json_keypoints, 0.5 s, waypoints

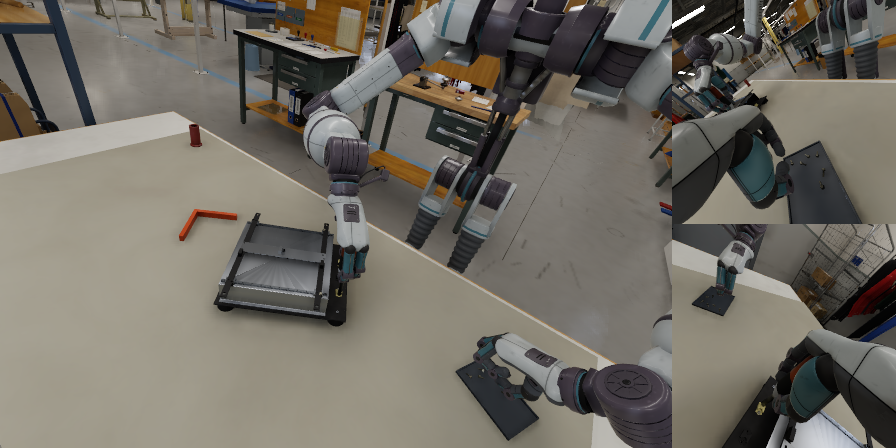R 601 -75 132, 1 1 -100, 70 71 1, 22, tips 21 34 153, 34 76 153, 9 77 154. L 561 290 56, -5 -15 -99, 33 93 -16, 1, tips 24 -43 133, 27 -75 135, 8 -54 93. Base. Camera 1074 167 652, -68 -42 -60, -61 78 15
{"right": {"points": [599.9, -75.6, 252.0, 586.1, -89.8, 131.8, 615.7, -59.8, 132.3], "thumb": [21.1, 33.6, 153.2], "index": [33.7, 75.6, 153.5], "middle": [9.0, 76.8, 154.2]}, "left": {"points": [567.1, 307.9, 174.5, 564.4, 299.8, 54.3, 557.3, 279.9, 57.7], "thumb": [24.5, -42.6, 133.3], "index": [27.0, -74.9, 135.2], "middle": [8.3, -53.9, 92.7]}, "base": [0.0, 0.0, 0.000]}

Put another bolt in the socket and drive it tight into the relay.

{"right": {"points": [599.9, -75.3, 249.1, 591.4, -83.7, 129.0, 610.4, -64.4, 129.3], "thumb": [23.6, 59.7, 145.2], "index": [31.7, 68.2, 151.4], "middle": [8.3, 63.1, 148.3]}, "left": {"points": [567.7, 308.1, 174.7, 565.0, 300.0, 54.5, 558.0, 280.0, 57.9], "thumb": [24.6, -42.6, 133.3], "index": [27.0, -74.7, 135.1], "middle": [8.6, -54.1, 92.6]}, "base": [0.1, -0.1, 0.000]}
